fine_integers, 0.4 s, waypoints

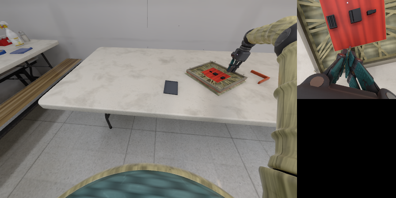R 960 -543 822, -1 5 -100, 99 11 0, 6. Base. Head 6 44. Camera 132 8 1257, 71 8 -70, 11 -99 0
95964,-54346,82235,-20742,-23065,-489,594,0,0,0,1090,7754

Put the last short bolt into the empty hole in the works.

95923,-54284,81879,-20810,-23047,-437,33,-4,1,-1,1086,7755
